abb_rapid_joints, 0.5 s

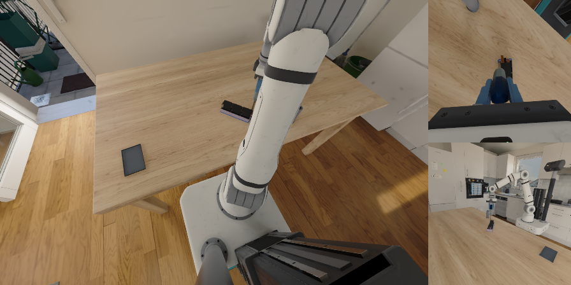R joints 35 15 107 0 57 104, 452 -273 967, 0 -1 -100, -66 75 -1, 29. Torso joints 411. Base. Camera -13 126 1426, 48 -18 -86, -35 -94 0
MoveAbsJ [34.8,15.5,106.8,-0.3,57.3,104.5], vmax, fine, tool0;
g_MoveTo 28.8;
Set_torso [410.7];
Set_base [0.0,0.0,0.0];

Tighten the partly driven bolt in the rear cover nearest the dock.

MoveAbsJ [34.5,15.9,106.3,-0.5,57.8,104.8], vmax, fine, tool0;
g_MoveTo 0.5;
